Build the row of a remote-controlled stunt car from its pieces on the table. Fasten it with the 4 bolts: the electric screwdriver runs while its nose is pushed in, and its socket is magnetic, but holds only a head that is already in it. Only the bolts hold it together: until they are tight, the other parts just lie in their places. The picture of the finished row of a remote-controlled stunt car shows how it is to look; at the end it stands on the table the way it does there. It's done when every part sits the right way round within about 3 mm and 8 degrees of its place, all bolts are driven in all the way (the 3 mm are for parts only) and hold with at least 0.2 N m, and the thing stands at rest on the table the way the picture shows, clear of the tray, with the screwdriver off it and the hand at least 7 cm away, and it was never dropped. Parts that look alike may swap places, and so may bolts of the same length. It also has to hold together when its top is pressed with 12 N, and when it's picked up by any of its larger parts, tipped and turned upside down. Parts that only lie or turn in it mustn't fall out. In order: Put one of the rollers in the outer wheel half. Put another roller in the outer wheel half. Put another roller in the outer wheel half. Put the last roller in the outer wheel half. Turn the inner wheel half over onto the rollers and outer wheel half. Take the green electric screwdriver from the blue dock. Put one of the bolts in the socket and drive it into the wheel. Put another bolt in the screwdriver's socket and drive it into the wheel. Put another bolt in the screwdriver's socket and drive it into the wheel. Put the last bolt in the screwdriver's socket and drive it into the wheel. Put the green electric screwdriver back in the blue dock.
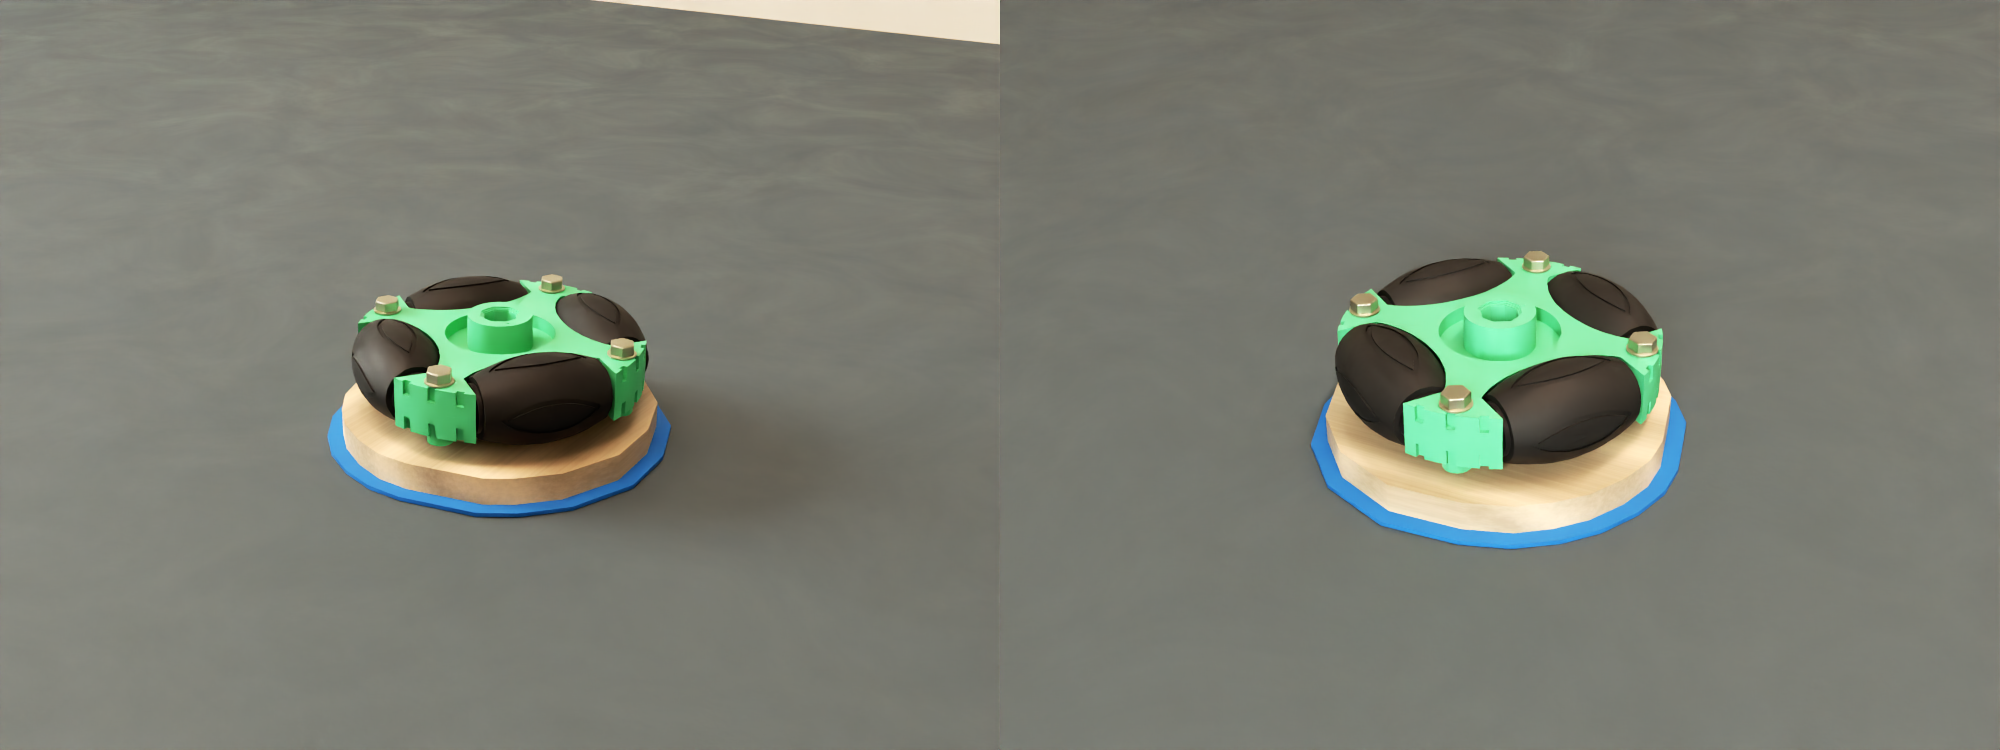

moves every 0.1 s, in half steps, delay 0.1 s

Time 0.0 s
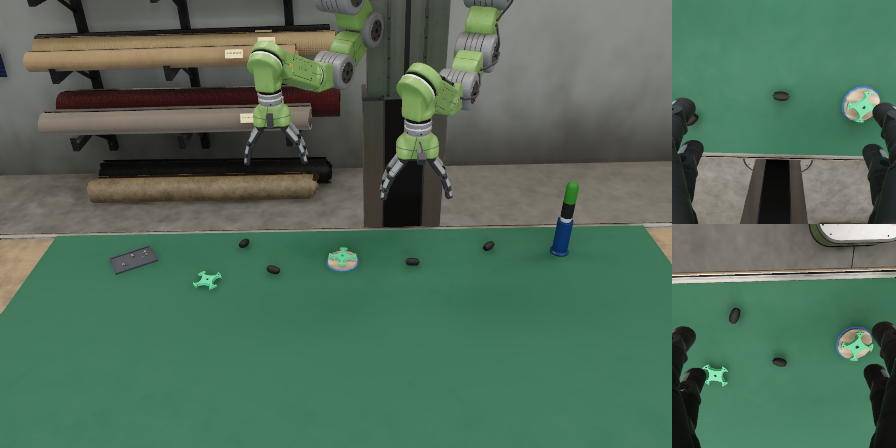C533 R462677600501600499600499496126t518426647i518574647m482574647r482426647e498643662 L544679553501600501400501504126t518574647i518426647m482426647r482574647e576643617

R502498502 L502498502
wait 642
B500497500
B501489500
B502479500
B503469501
B504460501
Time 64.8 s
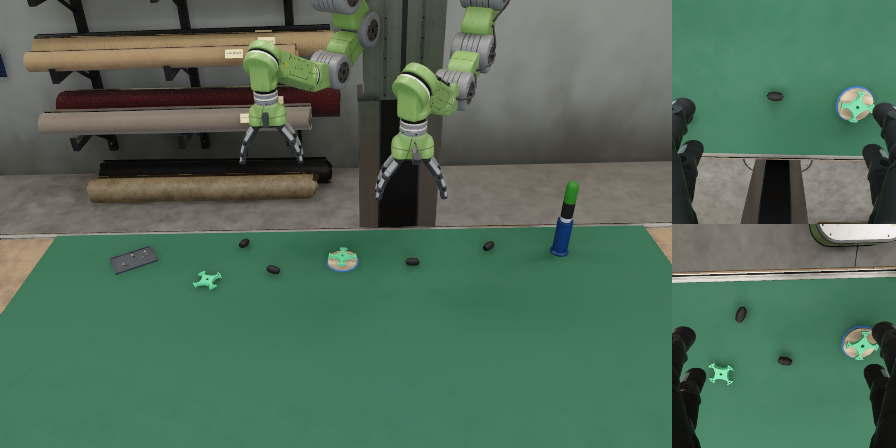C533 R458677600500600499600500496126t518426647i518574647m482574647r482426647e494643662 L540678552501600501400501504126t518574647i518426647m482426647r482574647e572643617

B505453501
B506448501
B506444501
B506443501
B506443501
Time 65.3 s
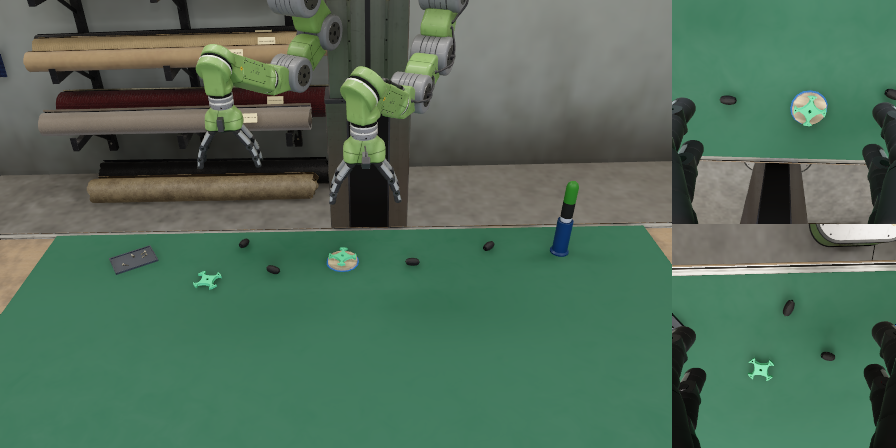C533 R430677597501600499600499496126t518426647i518574647m482574647r482426647e468643660 L512679550501600501400501504126t518574647i518426647m482426647r482574647e547643615

B506444501
B505448500
B504454500
B504461501
B503470501
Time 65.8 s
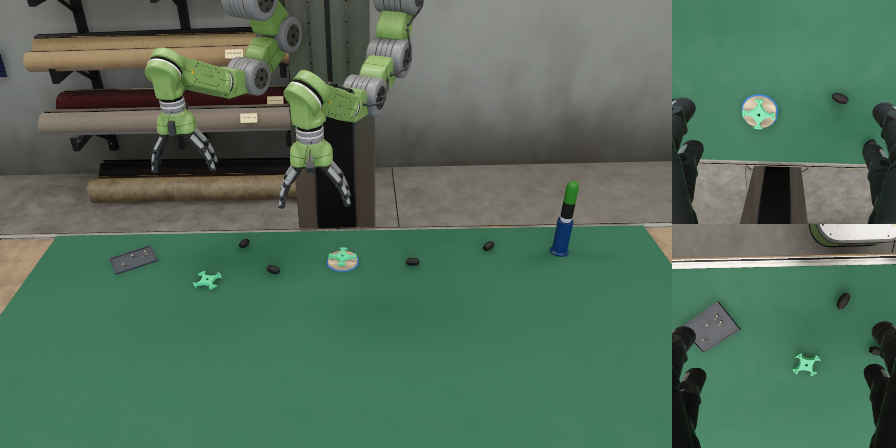C533 R402678595501600499600499496126t518426647i518574647m482574647r482426647e440643657 L484679548502600501400502504126t518574647i518426647m482426647r482574647e519643613

B502479500
B501489500
hold
hold
hold
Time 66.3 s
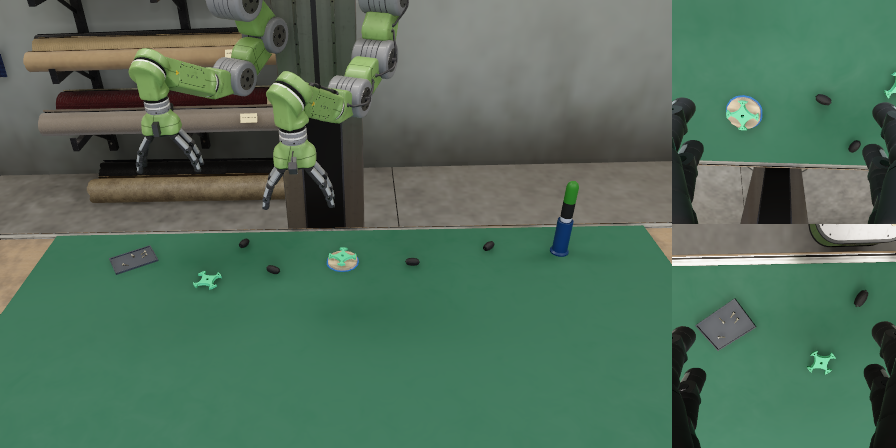C533 R395677594501600499600499496126t518426647i518574647m482574647r482426647e430643656 L477679547502600501400501504126t518574647i518426647m482426647r482574647e509643612

hold
hold
hold
hold
hold
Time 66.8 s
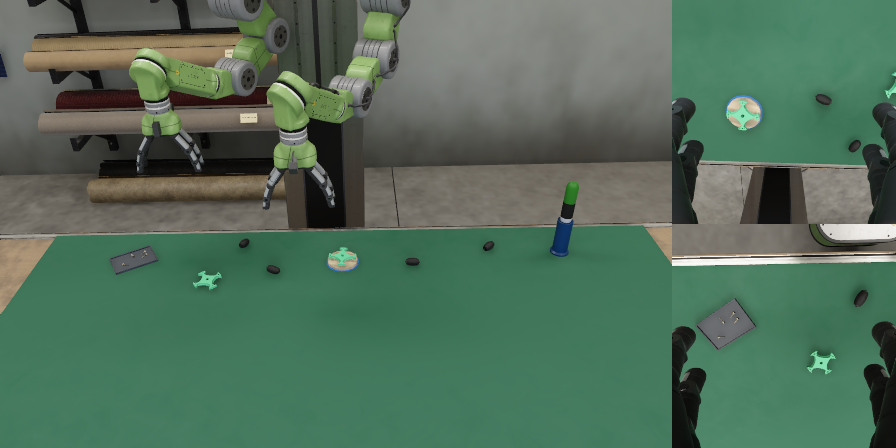C533 R395677594501600499600499496126t518426647i518574647m482574647r482426647e430643656 L477679547502600501400502504126t518574647i518426647m482426647r482574647e509643612

hold
hold
hold
hold
hold
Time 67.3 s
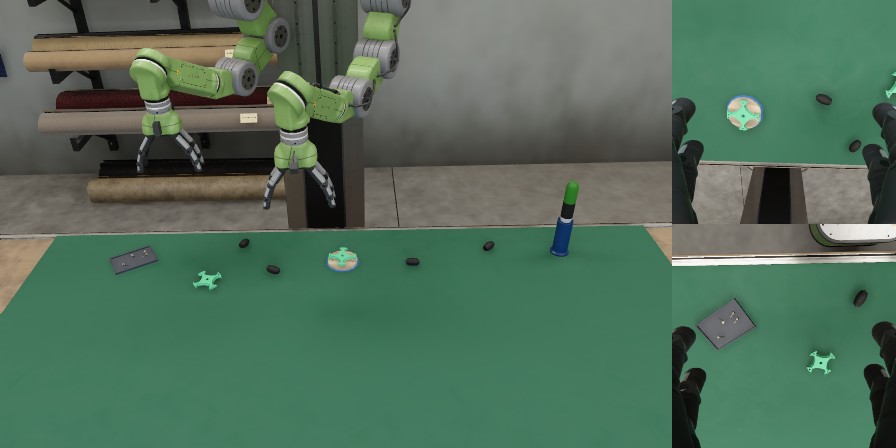C533 R395677594501600499600499496126t518426647i518574647m482574647r482426647e430643656 L477679547501600501400501504126t518574647i518426647m482426647r482574647e509643612

hold
hold
hold
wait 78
R504502500500498500500t500504500i500496500m500496500r500504500 L506500504500498500500t500495500i500505500m500505500r500495500
R512510493502492502500t500510500i500490500m500490500r500510500 L520506509500490500500t500490500i500510500m500510500r500490500
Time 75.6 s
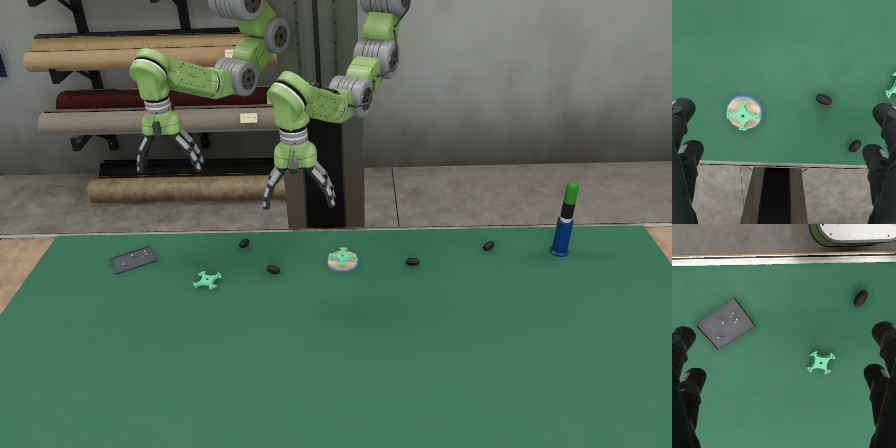C533 R395677594501600499600499497126t518426647i518574647m482574647r482426647e430643656 L477679547501600501400501503126t518574647i518426647m482426647r482574647e509643612

R523522481506484502500t500512500i500488500m500488500r500512500 L541514514498480498500t500488500i500512500m500512500r500488500e521510519
R534538466508472504500t500510500i500489500m500489500r500511500 L563524521498468496500t500490500i500511500m500511500r500489500
R546552458510464505500t500507500i500489500m500489500r500511500 L581532526498458494500t500493500i500511500m500511500r500489500e542520542
R554560451510460505500t500505500i500489500m500489500r500511500 L592540529498452494500t500495500i500511500m500511500r500489500e544518548
R558558449510458505500t500505500i500489500m500489500r500511500e506512468 L596538529498450494500t500495500i500511500m500511500r500489500e544514548
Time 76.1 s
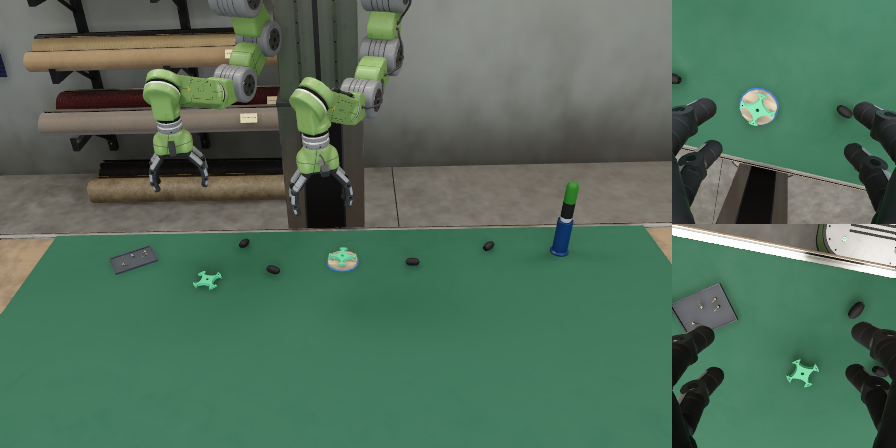C533 R403687587497600507598501519099t518441647i518557647m482557647r482443647e430646652 L492685551504600500403504477099t518558647i518443647m482443647r482557647e516647619

R564560453510458505500t500506500i500489500m500489500r500511500 L598538529498448494500t500494500i500511500m500511500r500489500
R568558455508458506500t500507500i500489500m500489500r500511500 L599534527498450494500t500493500i500511500m500511500r500489500
R570556456508458506500t500508500i500489500m500489500r500511500 L599536527498450492500t500492500i500511500m500511500r500489500
R572554458506458506500t500509500i500489500m500489500r500511500 L597534527498450492500t500491500i500512500m500512500r500488500
R576554464506458506500t500509500i500488500m500488500r500512500 L596536529498450492500t500491500i500512500m500512500r500488500
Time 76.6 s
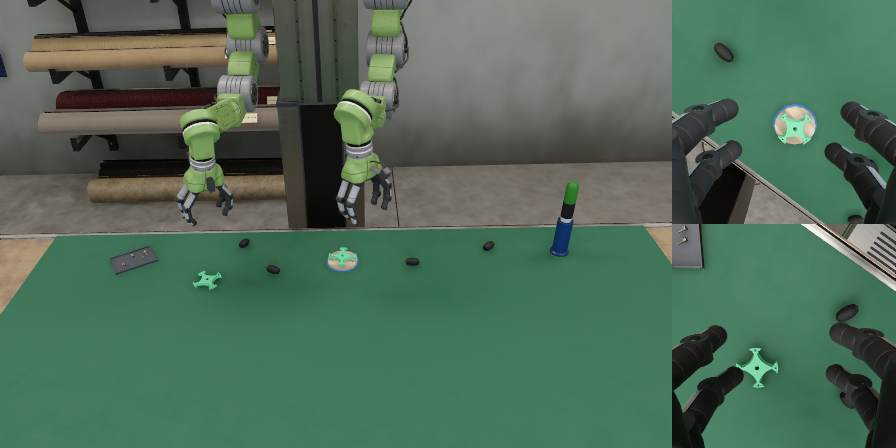C533 R420703575488598515583502555073t518451647i518540647m482540647r482460647e433650642 L518695559509600500425507435073t518548647i518460647m482460647r482541647e527654631

R581554468506460508500t500509500i500488500m500488500r500512500 L596538529498450494500t500491500i500512500m500512500r500488500
R581554472506462508500t500509500i500489500m500489500r500511500 L598538529498450494500t500491500i500506500m500506500r500494500
R581554476506460506500t500512500i500494500m500494500r500506500 L598538531500450492500t500488500i500506500m500506500r500494500
R583552480504460504500t500512500i500496500m500496500r500504500 L594536531498452492500t500488500i500504500m500504500r500496500
R579550484504464504500t500503499i500495499m500495499r500505499 L592536529498450492500t500497499i500506499m500506499r500494499
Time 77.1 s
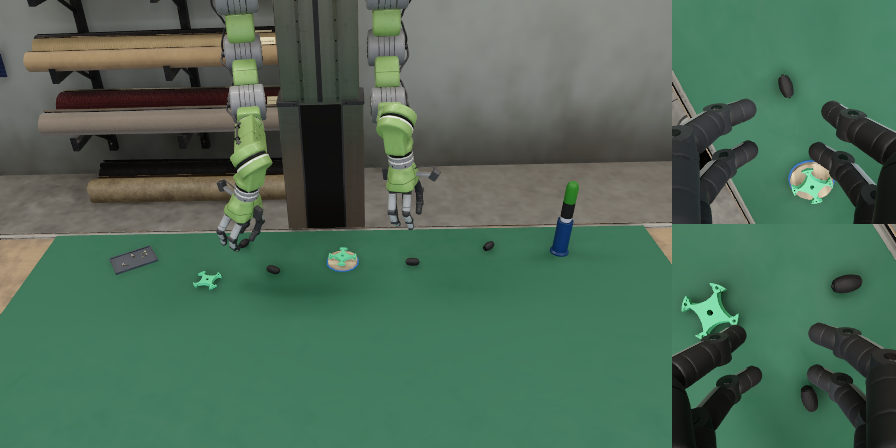C533 R440718568476596516558501582043t518467647i518526647m482526647r482474647e440653633 L544705566513599503463508407045t518533647i518472647m482472647r482528647e534661639

R566546489502470504500t500511497i500481494m500481494r500519494 L593536527498450492500t500488496i500521493m500521493r500479493
R548540494500478504500t500520493i500469487m500469487r500531487 L593538525498450494500t500478492i500534485m500534485r500466485
R528530499500488500500i500474488m500474488r500526488 L593536527498452492500t500476492i500531485m500531485r500469485
R512520499500494498500t500496502i500515504m500515504r500485504 L594536531498450492500t500505503i500484505m500484505r500516505
Rt500488505i500525509 L592534531496450492500e520518499
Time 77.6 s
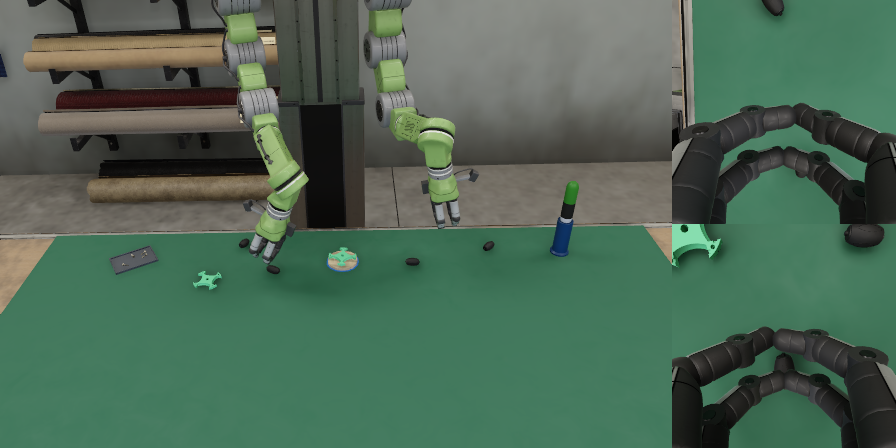C533 R453729566469594513540500592000t518487641i518500637m482506640r482494640e448655628 L570715574516598508509507401000t518512641i518501636m482495639r482505639e540665643

Rr500482506 L592534529496450492500i500476509
L592534529498450492500
Rm500503501 L587534528498454492500m500497501r500503501
L577538524498460494500
L561536517498468494500
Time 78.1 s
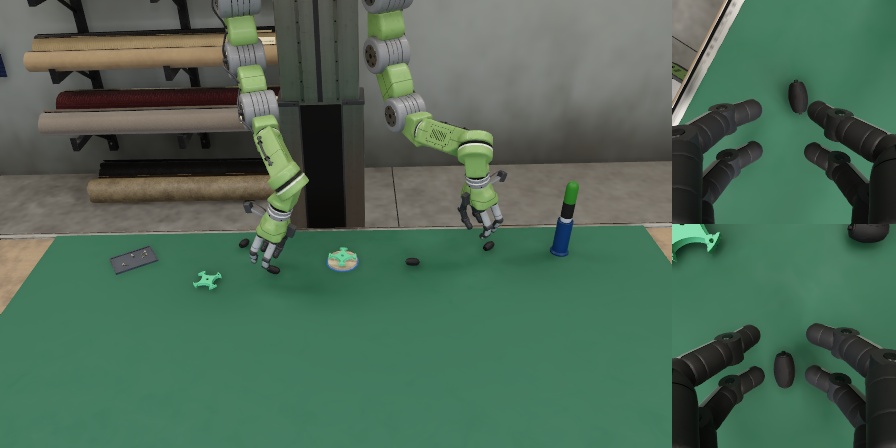C533 R453730566470595513539500592034t518475647i518525646m482525646r482476646e448656628 L594725582516598513552503414033t518525646i518475646m482475646r482525646e546668641

L535528510498482496500
L512516503498494498500
L502506502
L498500502500500498500
hold
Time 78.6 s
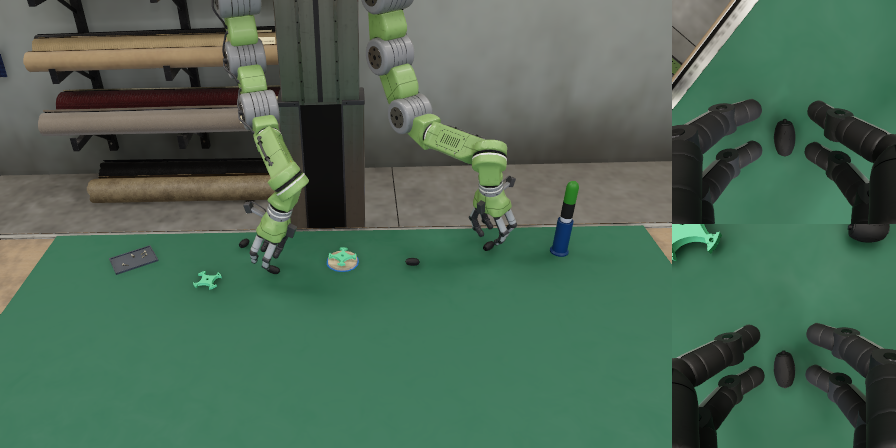C533 R453730566470594513539500592034t518475647i518525646m482525647r482476646e448656628 L601731583516598514562501421033t518525646i518475646m482475647r482525647e549668640

hold
L498498500
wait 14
R498500502
R500504502 L500502502
R500510500500498500500 L500510502500498500500
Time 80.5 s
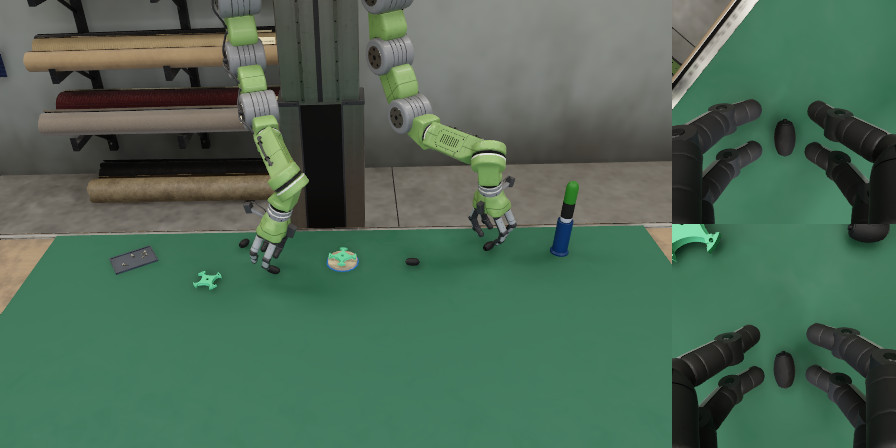C533 R453730566470594513539500592034t518475647i518525646m482525647r482476646e448656628 L601731583517598514562501421033t518525646i518475646m482475647r482525647e549668640

R500518500500496500500 L500516502500496500500
R500522500500496500500 L498522502500496500500
R502520500 L500518500
R500514500 L500512500
R498508502
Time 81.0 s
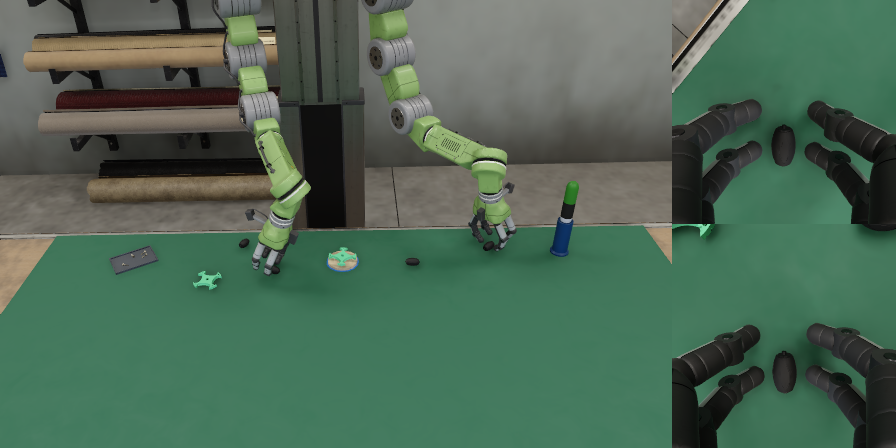C533 R454735565469594513537499593034t518475647i518525646m482525647r482476646e448657627 L602736583516598515564501423033t518525646i518475646m482475647r482525647e550668639

R498502502498500500500 L498502502
L498498502
Rt500501500i500499500m500498500r500501500 Lt500499500i500501500m500502500r500498500
Rt500505500i500496500m500495500r500505500 Lt500495500i500504500m500505500r500495500
Lm500505500r500495500
